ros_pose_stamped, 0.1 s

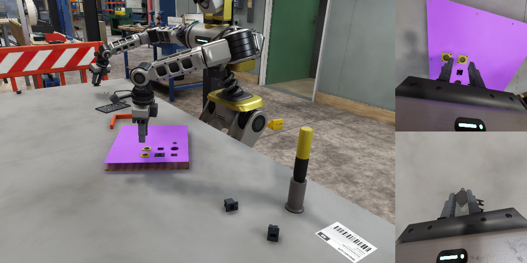R 392 -686 69, 22 -46 -86, -93 -35 -5, 26. L 493 220 88, 0 -14 -99, -55 -83 12, 35. Base. Camera 838 1074 485, -50 -77 -39, -84 55 0
right_pose: {position: {x: 0.3916, y: -0.6858, z: 0.0695}, orientation: {x: 0.790, y: -0.555, z: 0.228, w: 0.128}}
right_gripper: {position: 0.0260}
left_pose: {position: {x: 0.4933, y: 0.2201, z: 0.0880}, orientation: {x: 0.956, y: -0.284, z: 0.020, w: 0.066}}
left_gripper: {position: 0.0351}
base: {forward: 0.0000, left: 0.0000, turn_left: 0.000}

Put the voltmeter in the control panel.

right_pose: {position: {x: 0.3902, y: -0.6342, z: 0.0772}, orientation: {x: 0.794, y: -0.575, z: 0.186, w: 0.067}}
right_gripper: {position: 0.0165}
left_pose: {position: {x: 0.4733, y: 0.1730, z: 0.1063}, orientation: {x: 0.944, y: -0.275, z: 0.051, w: 0.176}}
left_gripper: {position: 0.0513}
base: {forward: 0.0001, left: 0.0000, turn_left: 0.000}
